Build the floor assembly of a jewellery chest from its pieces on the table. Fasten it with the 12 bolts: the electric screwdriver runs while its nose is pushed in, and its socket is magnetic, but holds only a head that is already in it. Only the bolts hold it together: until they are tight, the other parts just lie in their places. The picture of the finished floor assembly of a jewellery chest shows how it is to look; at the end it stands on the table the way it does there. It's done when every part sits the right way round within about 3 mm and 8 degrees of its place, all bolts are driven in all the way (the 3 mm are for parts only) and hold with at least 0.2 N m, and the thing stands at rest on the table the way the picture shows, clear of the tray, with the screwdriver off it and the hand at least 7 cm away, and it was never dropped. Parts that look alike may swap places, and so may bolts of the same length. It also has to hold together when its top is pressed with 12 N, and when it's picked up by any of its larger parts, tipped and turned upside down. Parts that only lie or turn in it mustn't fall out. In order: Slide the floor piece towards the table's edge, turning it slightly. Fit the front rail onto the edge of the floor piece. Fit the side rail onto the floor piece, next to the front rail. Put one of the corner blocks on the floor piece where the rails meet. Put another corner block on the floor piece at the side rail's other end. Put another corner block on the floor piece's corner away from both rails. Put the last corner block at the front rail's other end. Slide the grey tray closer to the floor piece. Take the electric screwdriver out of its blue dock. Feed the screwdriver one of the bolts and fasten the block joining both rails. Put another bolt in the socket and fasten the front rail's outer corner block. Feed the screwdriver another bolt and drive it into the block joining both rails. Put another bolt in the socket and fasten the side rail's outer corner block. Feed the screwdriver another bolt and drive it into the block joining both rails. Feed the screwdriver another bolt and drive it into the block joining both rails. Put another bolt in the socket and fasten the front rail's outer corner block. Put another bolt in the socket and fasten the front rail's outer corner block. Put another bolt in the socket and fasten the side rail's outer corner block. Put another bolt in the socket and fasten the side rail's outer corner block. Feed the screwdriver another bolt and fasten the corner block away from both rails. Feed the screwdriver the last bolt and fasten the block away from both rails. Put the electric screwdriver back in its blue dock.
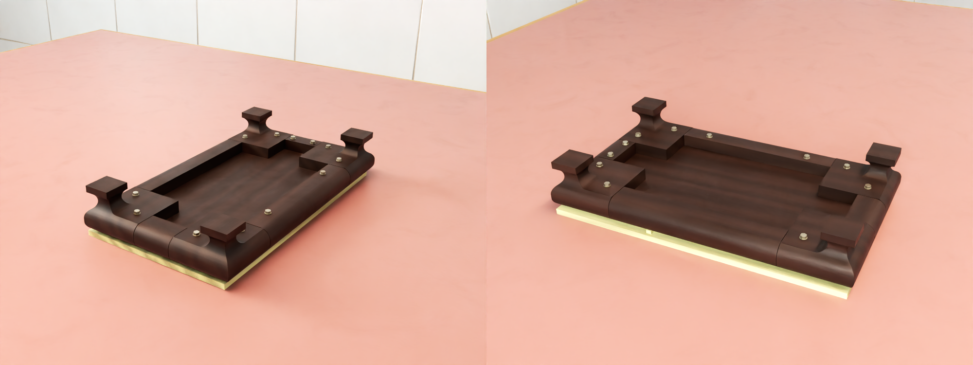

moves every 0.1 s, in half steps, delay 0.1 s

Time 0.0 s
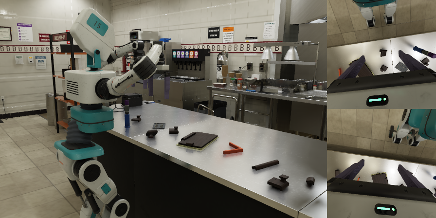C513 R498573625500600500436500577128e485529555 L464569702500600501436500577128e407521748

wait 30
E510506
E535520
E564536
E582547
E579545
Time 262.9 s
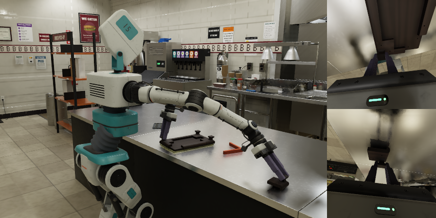C513 R640648536548571448573500568028e542565559 L502648676476596487550501414027e460573730

R477476517500510500500e490498484 L500500500
R461476531500516500500
R445480544499524502500
R434488556499530502500 L500494500
R425494565500532500500 L502488501
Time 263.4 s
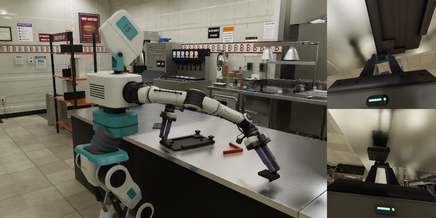C513 R630642544539571442583500556028e540564556 L502648676476596487550501414043e460573730

R420496566500534500500 L503480504
R419496564499534502500 L505470507500502500500
R420496566499534502500 L506464519500508500540
R418498565499536502500 L506464537499516497540
R418498565501536503500 L502472557497526496540
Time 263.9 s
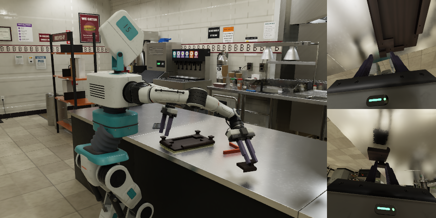C513 R609641562520571433596499528028e543563561 L504640679476596488547500412076e460569731

R419498568501534503500 L494486576497538496530
R418500570499534502500 L490498587496546495500
R418500570499534502500 L491504595497550494500
R420500571500534500500 L493506596497552494500
R422500572500534500500 L492506593497554494500
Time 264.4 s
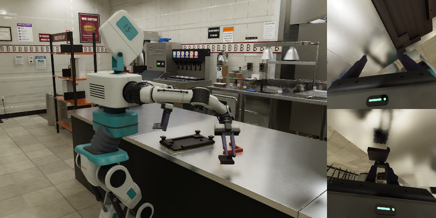C513 R587640581498571430600500497028e548563570 L502638701478597494508496400114e452567741

R423498570501534503500e513500543 L491504595497554494500
R423496570501534503500e512490545 L492502597497552494500
R423498570502534501500e512482545 L492504597495552493500e457498534
R423500570500534500500 L489506598495554493500
R423494568499536502500e506496532 L488506600497554494500
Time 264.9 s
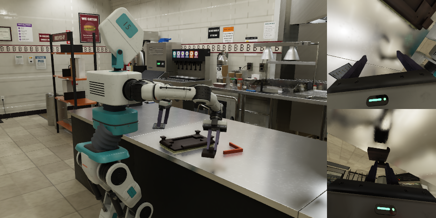C513 R566639600477571434594499467028e551562582 L500639728483598500458492409114e441565751

R423492566501534503500 L491504599497552494500e459498526
R422496567502534501500e504500522 L490508596497552494500
R422496567500534500500 L490508596497554494500
R424492571500534500500 L492502597497554494500
R423496570502534501500 L490506596497552494500
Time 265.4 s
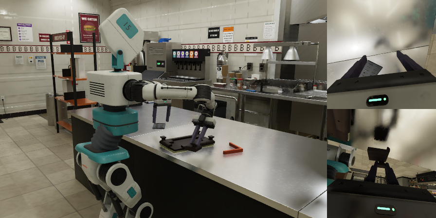C513 R545637618457571444579499439028e552562589 L497641755490599503419493442114e430565758

R424496571502534501500 L493504596497552494500
R424496571502534501500e501500519 L491504595497554494500
R431500567502530501500 L493506591497552494500e488510505
R442504560502526501500e502504517 L494508585497548494500
R456508545501520503500 L495514570498540495500
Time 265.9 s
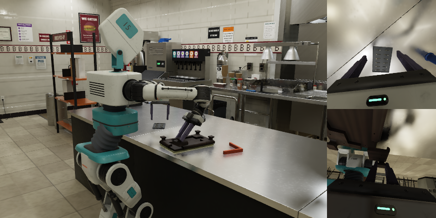C513 R524637637443571459558500418028e553564594 L495643781497600501401497487114e425566760

R473508529502514501500 L498518551500530496500
R485508515500508500500 L499526529499518497500
R495504506 L500526513501508498500
L500518504
L500508500
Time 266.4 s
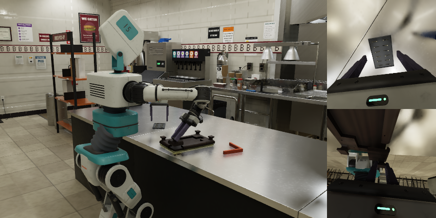C513 R519639643439571465550500413028e553564597 L494648791500600501400500507114e426570759

hold
L500500500
hold
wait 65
R500502500 L500504500
R500510500 L499512502
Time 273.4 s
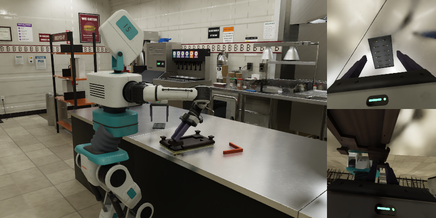C513 R519639642439571465550500413028e553564597 L494648791500600501400500507114e426571759

R500520500 L497520505
R500526500 L497528505500498500500
R500528500 L497534505
R502524501 L498532504500498500500
R501518503 L500526504
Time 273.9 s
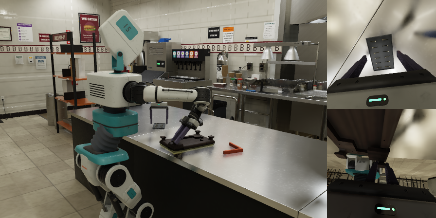C513 R519644642439571465550500414028e553567598 L494654792500600501400500506114e427574759

R500510504 L501518503
R501504507 L500510500500500500460
R502502505 L500504500500500500460
R502502505 L500502500500500500460
R500502504 L500500500500500500460
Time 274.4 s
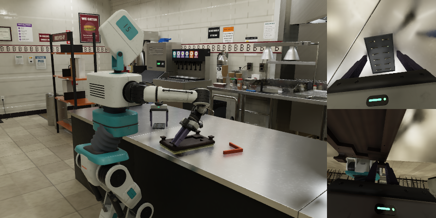C513 R519647643439571464550499413028e553568600 L494659792500600501400500505103e428576758

L500500500500500500490
L500500500500500500490
L500500500500500500490
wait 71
L498498499
R499502502502500501516 L498496499
L499492497
R500500500500500500500 L499490493500502500500
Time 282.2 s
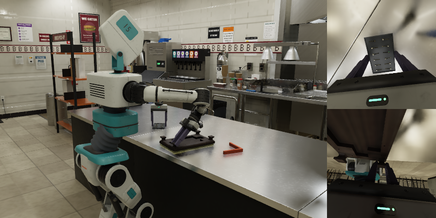C513 R520647644439571464550499413028e553568600 L494659792500600501400500505096e428576758

L500486487500506500500
R501498498 L500484479500510500500
R501496498 L499482472500514500500
R504494500 L498478465498516499500
R509488505 L496480457498520499500
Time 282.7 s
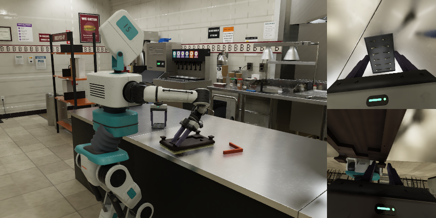C513 R520646644439571464550499413044e553568600 L493657788500600501401500512096e425575759

R514482507 L492484446500524500500
R521474511 L490492438500528500500
R524472515 L492494435500530500500
R520476513 L491496432497532501500
R516484508 L491496432497532501500
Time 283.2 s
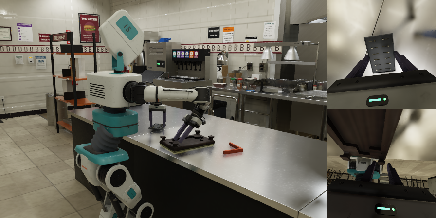C513 R524641646439571464550499413044e553566602 L491655773500600501407500536096e418573762

L491496432500532500500
R502498501 L492494430500532500500
L494494429499532502500e503492499
L494494434499530502500
L494494438500528500500
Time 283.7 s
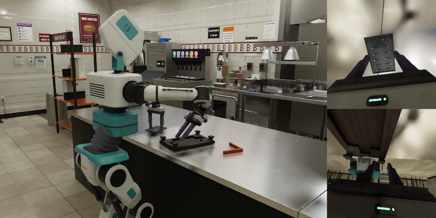C513 R526639648439571464550499413044e553565603 L489656754500600501422500563096e416573763

L495496445498524499500
L496496455498520499500
L496496464500516500500
L494498472500512500500
L496502478499508502500
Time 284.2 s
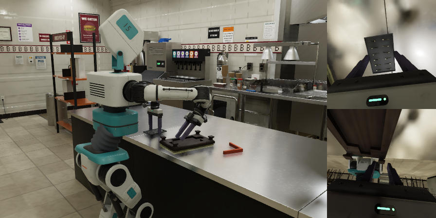C513 R527639648439571464550499413044e553565603 L488656740501600501437500578096e417573762

L498502487499506502500
L498500495
L499500497
L498500499
L500500500
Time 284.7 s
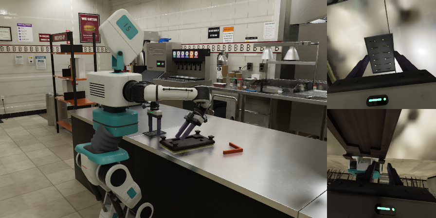C513 R526639648439571464550499413044e553565603 L487658737500600500441500581096e418574762

L502500501
hold
L500498500
hold
hold
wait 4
